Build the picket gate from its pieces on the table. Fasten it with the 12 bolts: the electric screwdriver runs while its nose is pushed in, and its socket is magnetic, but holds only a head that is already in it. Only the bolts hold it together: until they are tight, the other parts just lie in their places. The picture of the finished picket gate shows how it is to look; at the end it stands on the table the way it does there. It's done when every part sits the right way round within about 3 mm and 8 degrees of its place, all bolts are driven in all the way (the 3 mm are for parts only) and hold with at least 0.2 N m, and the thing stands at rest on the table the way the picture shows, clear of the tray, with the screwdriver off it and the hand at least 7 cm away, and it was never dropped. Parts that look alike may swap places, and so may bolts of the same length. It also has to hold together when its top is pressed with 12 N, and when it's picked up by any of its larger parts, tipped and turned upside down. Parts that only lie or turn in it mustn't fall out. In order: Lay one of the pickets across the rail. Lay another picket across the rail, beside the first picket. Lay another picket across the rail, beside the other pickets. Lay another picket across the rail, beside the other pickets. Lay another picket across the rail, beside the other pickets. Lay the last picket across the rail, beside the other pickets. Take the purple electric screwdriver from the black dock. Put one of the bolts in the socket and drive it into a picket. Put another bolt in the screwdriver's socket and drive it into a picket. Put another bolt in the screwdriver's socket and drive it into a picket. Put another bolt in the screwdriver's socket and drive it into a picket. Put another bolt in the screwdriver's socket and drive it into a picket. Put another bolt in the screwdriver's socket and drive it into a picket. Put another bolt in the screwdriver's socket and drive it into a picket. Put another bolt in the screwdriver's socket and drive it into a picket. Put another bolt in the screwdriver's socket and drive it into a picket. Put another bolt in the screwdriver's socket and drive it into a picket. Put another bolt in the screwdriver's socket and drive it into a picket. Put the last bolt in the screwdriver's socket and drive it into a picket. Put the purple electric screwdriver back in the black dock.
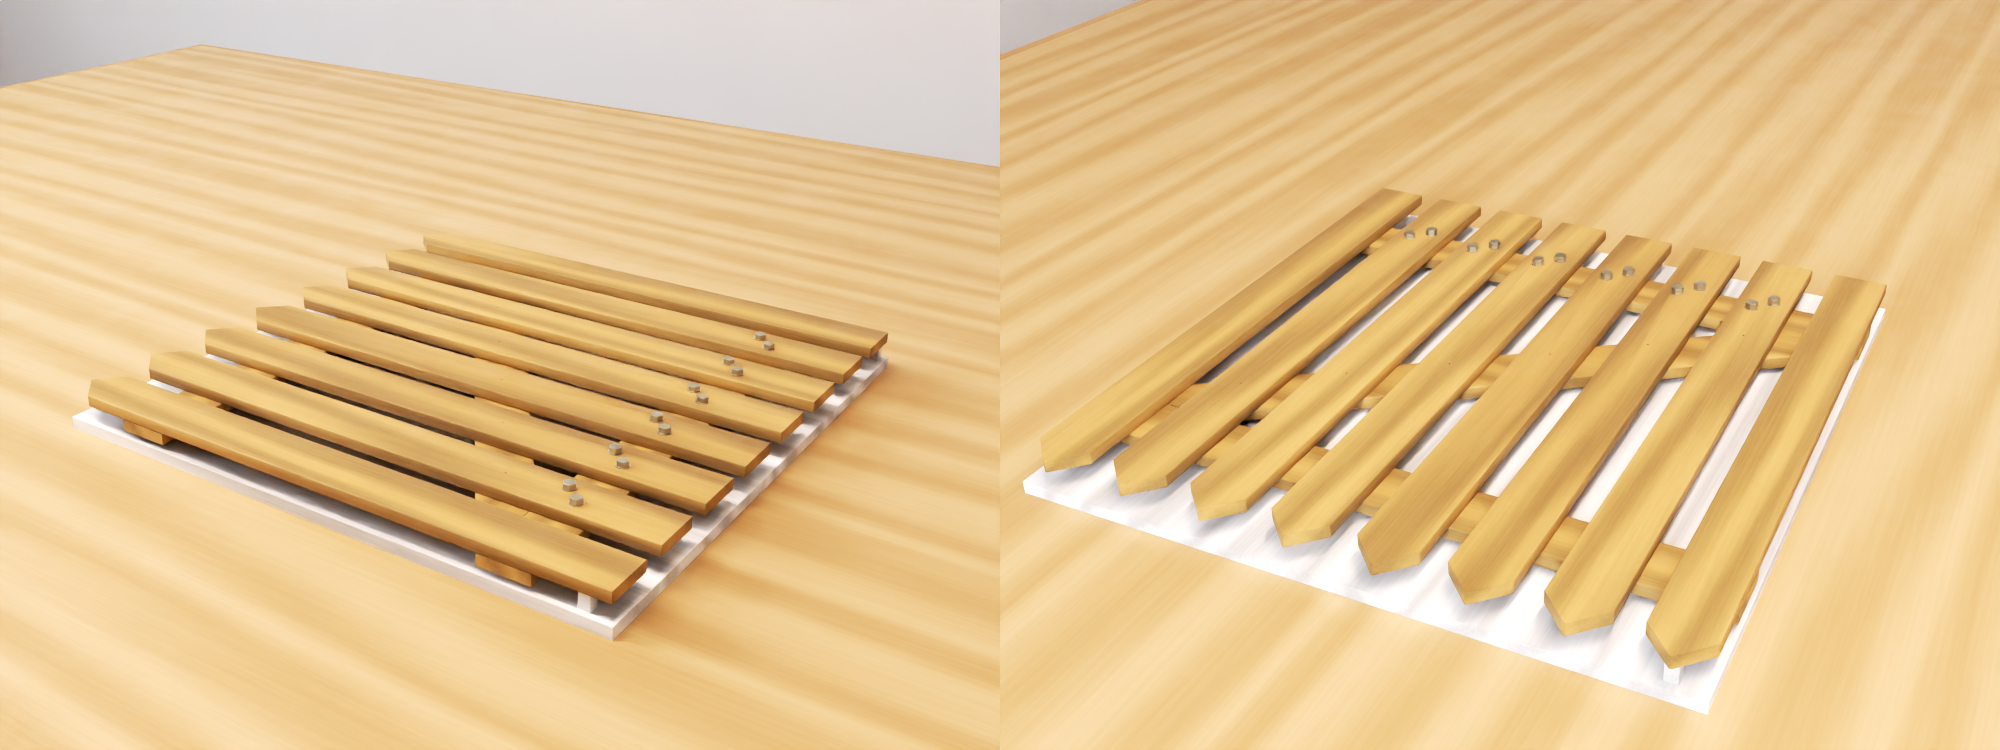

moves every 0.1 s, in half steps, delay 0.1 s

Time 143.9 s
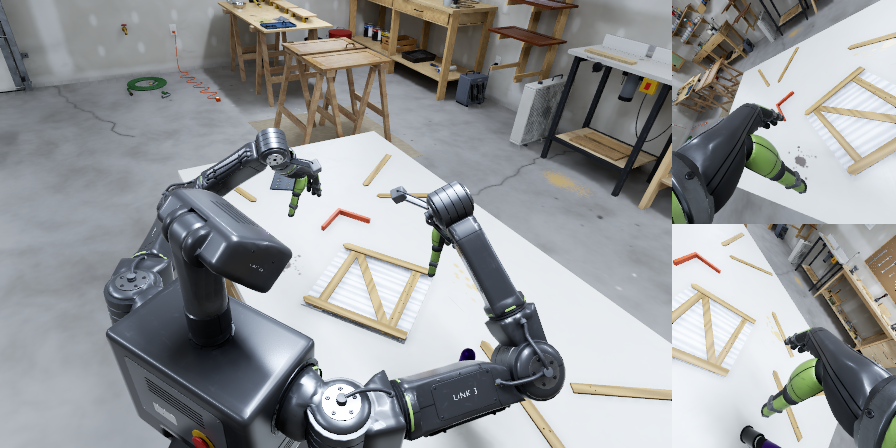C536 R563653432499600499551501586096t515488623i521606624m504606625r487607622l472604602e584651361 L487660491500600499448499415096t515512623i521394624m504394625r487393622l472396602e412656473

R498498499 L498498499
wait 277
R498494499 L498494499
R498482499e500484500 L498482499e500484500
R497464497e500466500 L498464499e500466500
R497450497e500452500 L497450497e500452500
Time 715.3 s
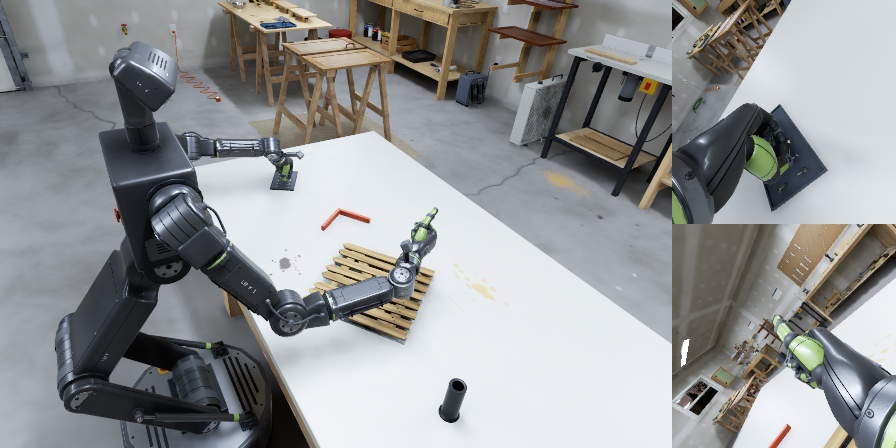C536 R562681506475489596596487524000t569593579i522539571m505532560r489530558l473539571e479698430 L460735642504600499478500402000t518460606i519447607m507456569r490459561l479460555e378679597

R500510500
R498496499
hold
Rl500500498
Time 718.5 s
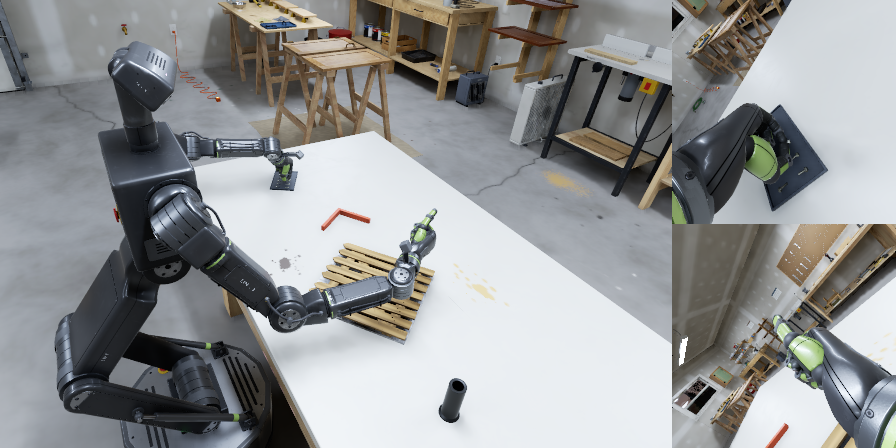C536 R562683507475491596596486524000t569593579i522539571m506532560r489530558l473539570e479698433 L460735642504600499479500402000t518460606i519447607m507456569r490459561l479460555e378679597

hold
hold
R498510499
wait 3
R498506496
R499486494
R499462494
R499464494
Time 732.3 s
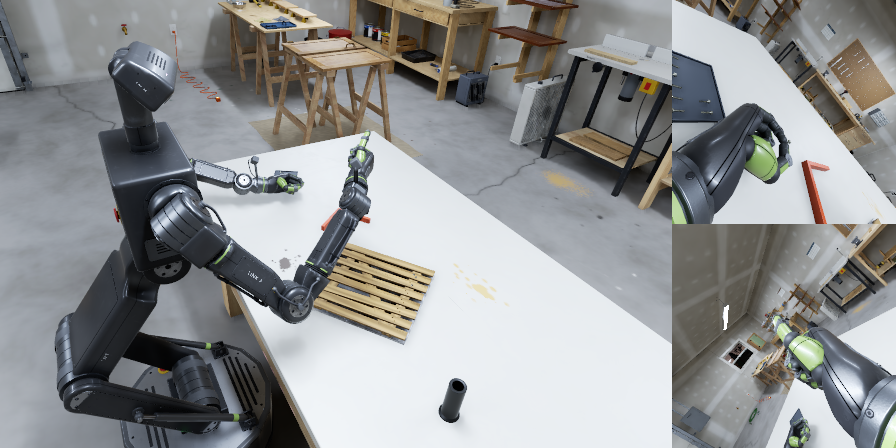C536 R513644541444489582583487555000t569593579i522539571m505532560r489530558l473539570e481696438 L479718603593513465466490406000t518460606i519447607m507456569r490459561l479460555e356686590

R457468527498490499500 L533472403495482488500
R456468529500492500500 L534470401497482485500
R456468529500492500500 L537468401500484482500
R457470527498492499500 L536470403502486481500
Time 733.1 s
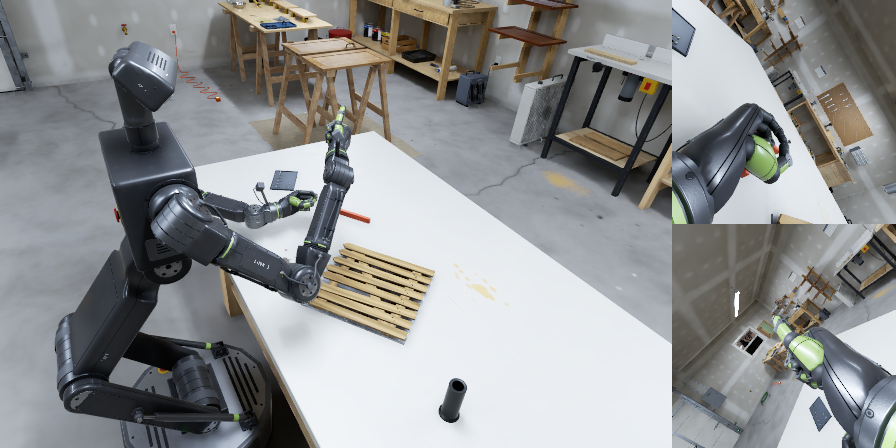C536 R494632554434489574575487565000t569593579i522539571m505532560r489530558l473539570e485690448 L495706564598488486485494401000t518460606i519448607m507456569r490459561l479460555e374707568

R471478520498494499500e510482516 L526478431507494482500
R479484513e515482504 L517484454503498487500
R488490505 L506492479
hold
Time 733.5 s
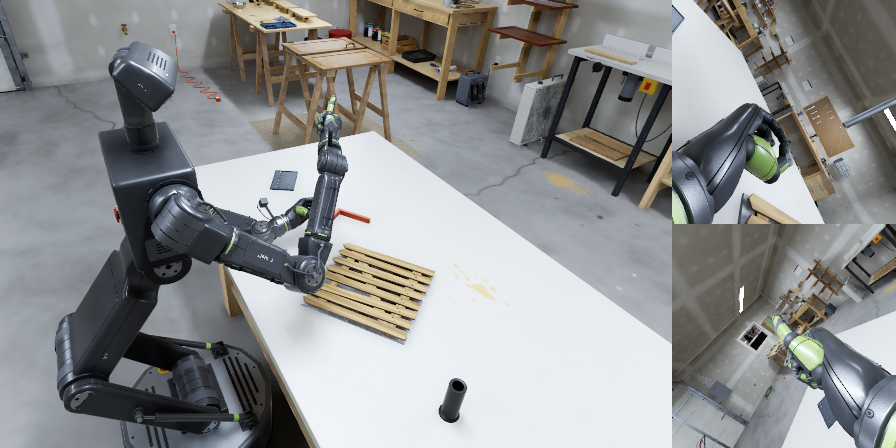C536 R488628558431489571572487568000t569593579i522539571m505532560r489530558l473539570e488686451 L500701549597476490489500401000t518460606i519448607m507456569r490459561l479460555e384712556

L498496499
L498498499
hold
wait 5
R498498499500498500500
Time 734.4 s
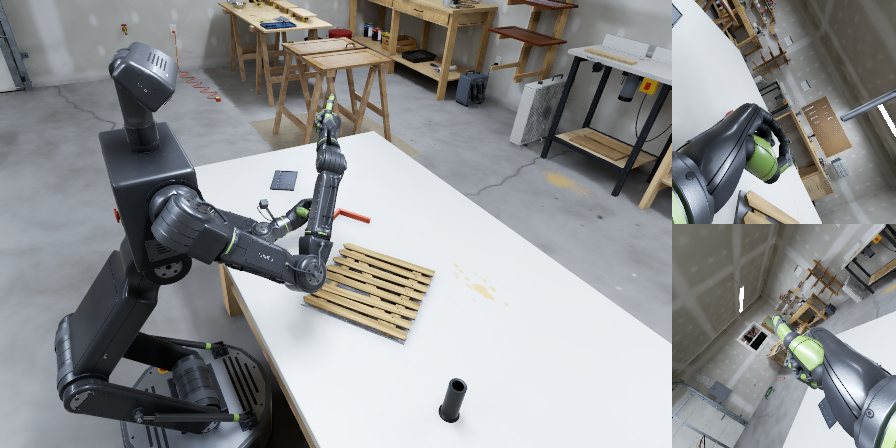C536 R488627558431490571572487568000t569593579i522539571m505532560r489530558l473539570e488686451 L501701548596475489489500401000t518460606i519448607m507456569r490459561l479460555e384712555

hold
hold
hold
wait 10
Li500501500
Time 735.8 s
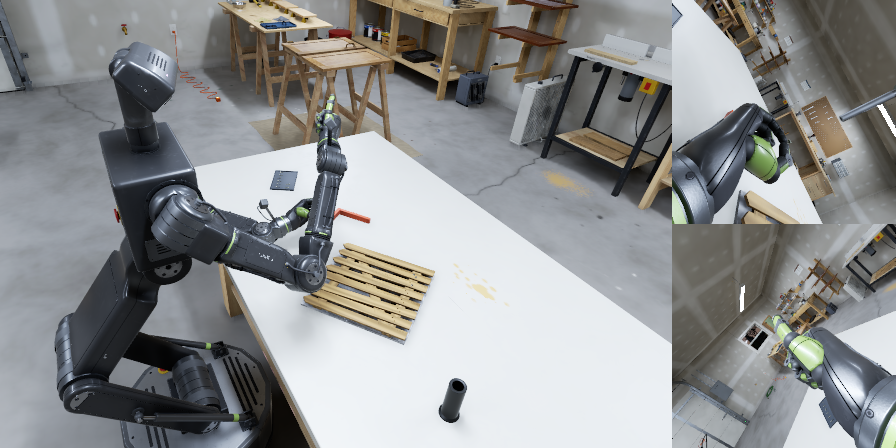C536 R488627558430489571571487569000t569593579i522539571m505532560r489530558l473539570e488686451 L501701548596476489489500401000t518460606i519448607m507456569r490459561l479460555e384712555

hold
Lt500498499
hold
hold
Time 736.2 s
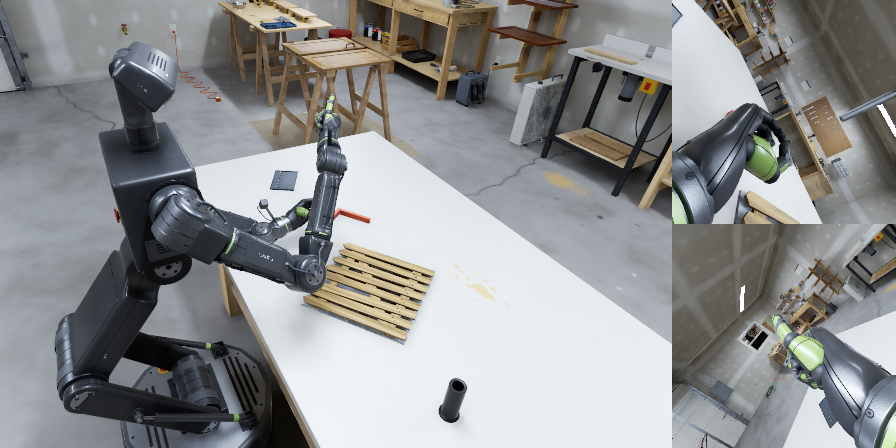C536 R488627558430489571571487569000t569593579i522539571m505532560r489530558l473539570e488686451 L501701548596476489489500401000t518460606i519447608m507456569r490459561l479460555e384712555

R498502499500502497500
R500512500500508497500
R502528504500516497500
R505546507501522498500e477532484
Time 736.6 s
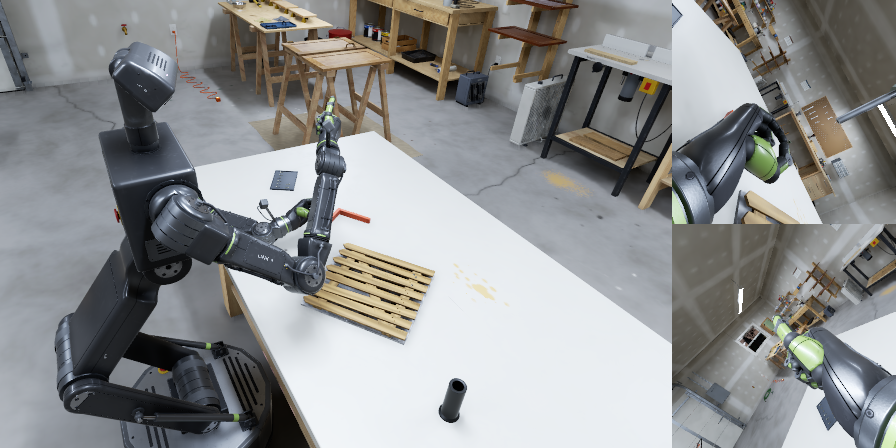C536 R488630558433490573574486566000t569593579i522539571m505532560r489530558l473539570e487687451 L501701548596476489489500401000t518460606i519447608m507456569r490459561l479460555e384712555

R505558507501526498500e474534478
R503560505501528498500e464538484 Li500502499
R500546503501522498500
R500530503498514499500
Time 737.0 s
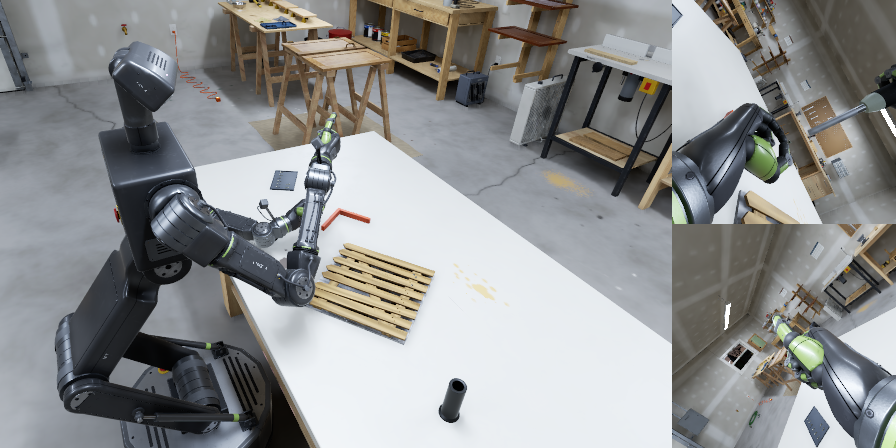C536 R490643561449489585586485549000t569593579i522539571m505532560r488530558l473539570e479697447 L501701548596476489489500401000t518460606i519447608m507456569r490459561l479460555e384712555

R500512503
R499504502498502499500
R498504499
hold
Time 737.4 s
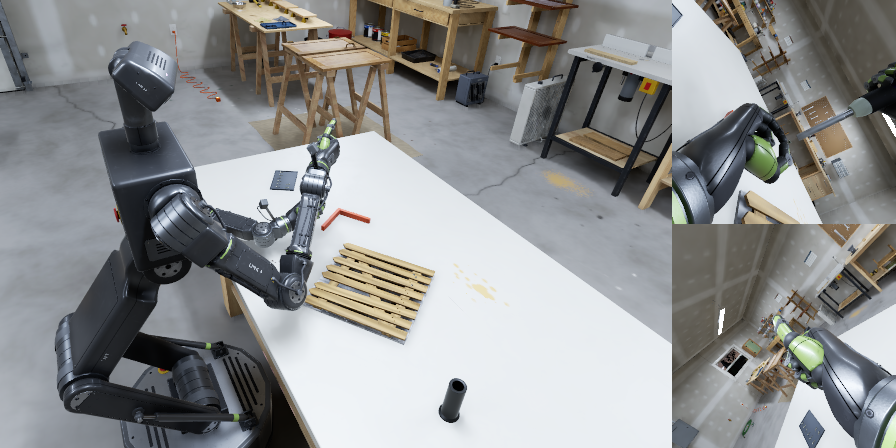C536 R491645561451490587587485547000t569593579i522539571m505532560r488529558l473539570e476699448 L501701548596476489489500401000t518460606i519447608m507456569r490459561l479460555e384712555

R498500499
hold
R498498499 L498496499
hold
hold
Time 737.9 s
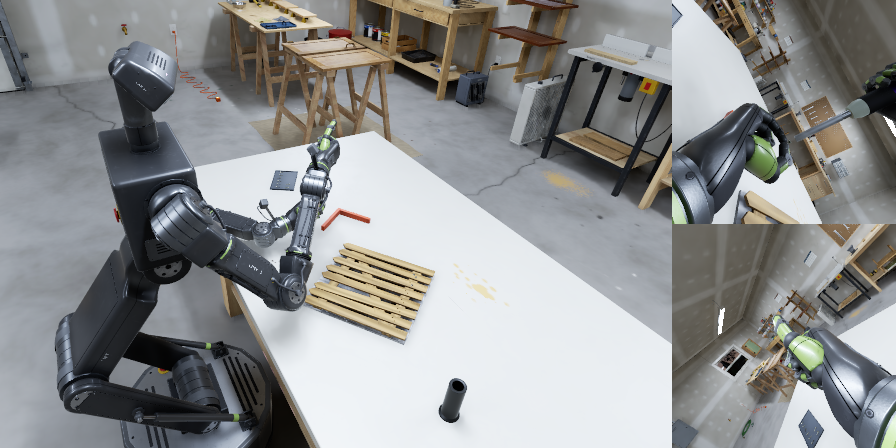C536 R491646561451490587587485547000t569593579i522539571m505532560r488529558l473539570e476699448 L501701548596476489489500401000t518460606i519447608m507456569r490459561l479460555e384712555

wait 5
Lt500499500
hold
hold
hold
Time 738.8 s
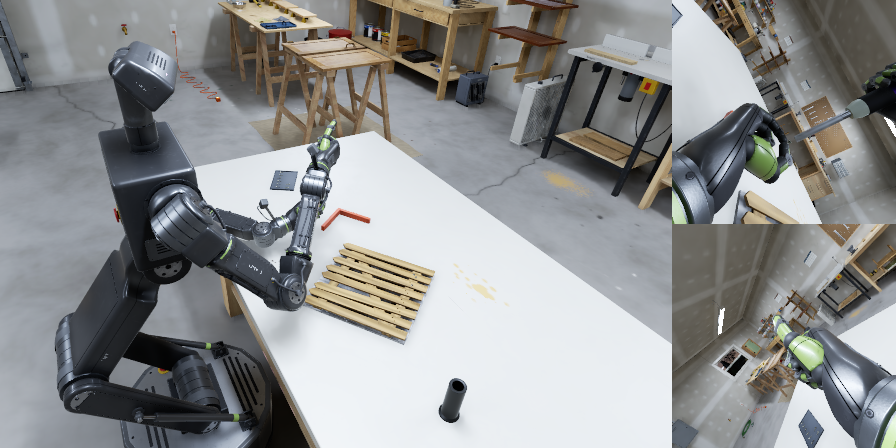C536 R491646561451490587587485547000t569593579i522539571m505532560r488529558l473539570e476699448 L501701548596476489489500401000t518460606i519447608m507456569r490459561l479460555e384712555

hold
hold
hold
hold
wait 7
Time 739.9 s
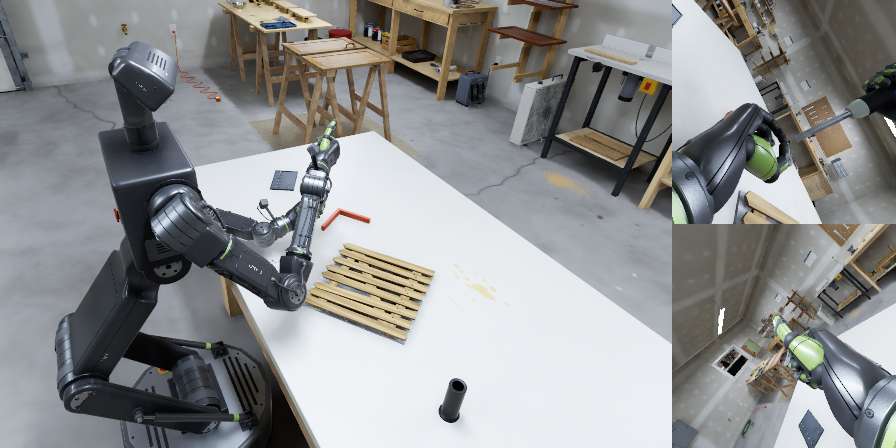C536 R491646561451490587587485547000t569593579i522539571m505532560r488529558l473539570e476699448 L501701548596476489489500401000t518460606i519448608m507456569r490459561l479460555e384712555

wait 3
R498500499500504500500
R502506501500514500500
R502506501498518499500
R499502502
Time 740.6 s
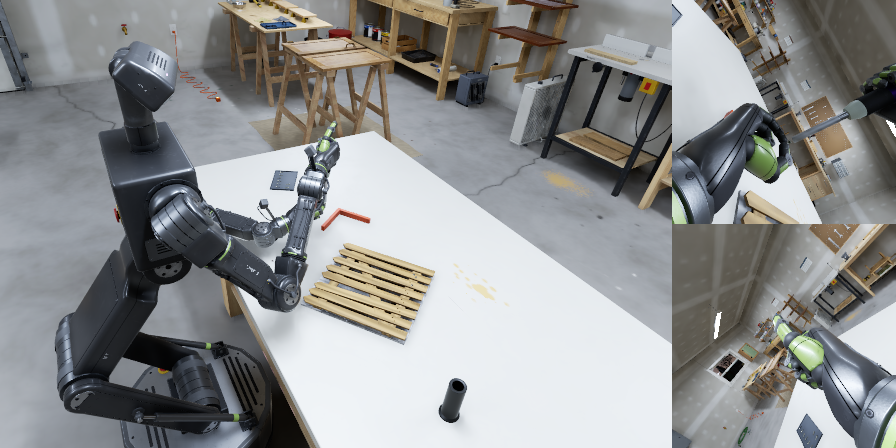C536 R492647562458490590590485540000t569593579i522539571m505532560r488529558l473539570e470703451 L501701548596476489489500401000t518460606i519448608m507456569r490459561l479460555e384712555

hold
R500498500500500500500
hold
hold
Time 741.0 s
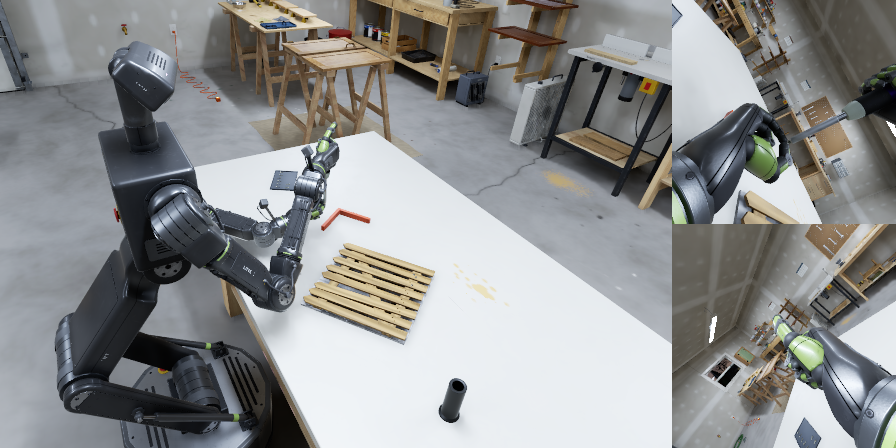C536 R492648562460490591591485539000t569593579i522539571m505532560r488529558l473539570e469703451 L501701548596476489489500401000t518460606i519448608m507456569r490459561l479460555e384712555

R497496497
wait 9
R498500499
R501504498
R501506498
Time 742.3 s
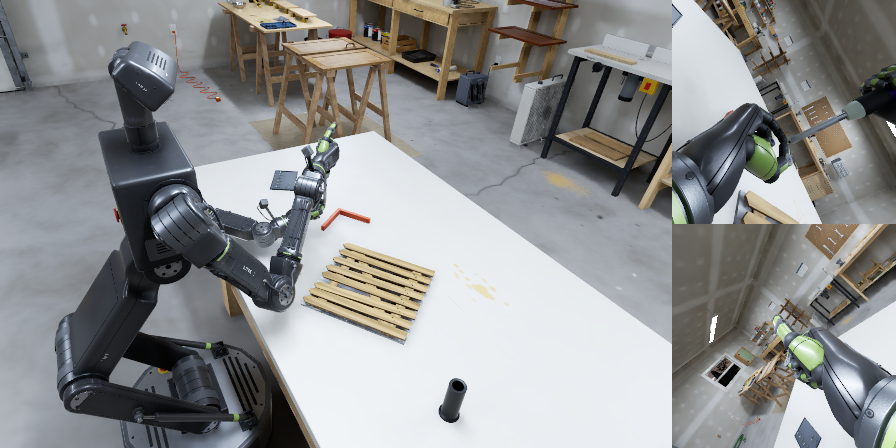C536 R492648562460490591591485539000t569593579i522539571m505532560r488529558l473539570e469703451 L501701548596476489489500401000t518460606i519448608m507456569r490459561l479460555e384712555

R497504497
hold
hold
hold
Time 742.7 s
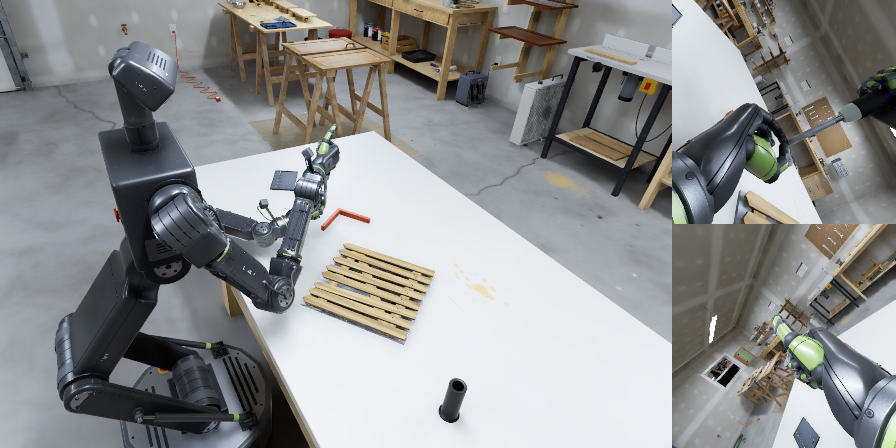C536 R492649562459490591591485539000t569593579i522538571m505532560r488529558l473539570e468704451 L501701548596476489489500401000t517460606i519447608m507456569r490459561l479460555e384712555

R498494499
R498490499
R498486499
R498484499
R498482499
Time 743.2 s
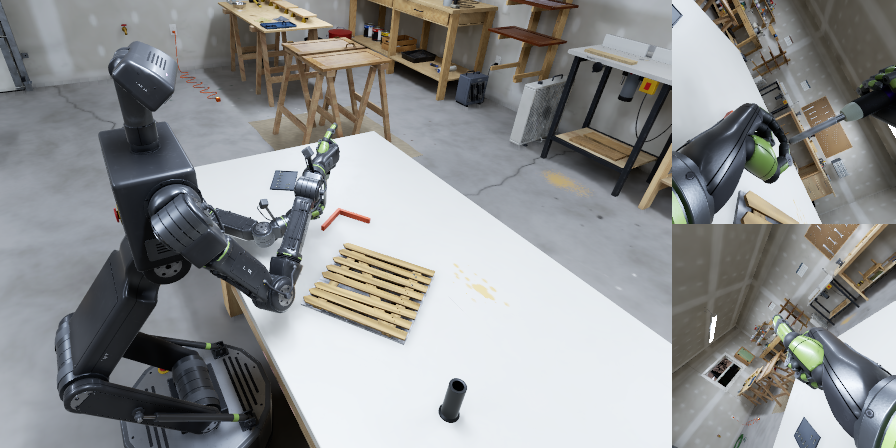C536 R492648562459490591591485539000t569593579i522538571m505532560r488529558l473539570e469703451 L501700548596475489489500401000t518460606i519447608m507456569r490459561l479460555e384712555

R497486497
Lt500498499
R498496499
hold
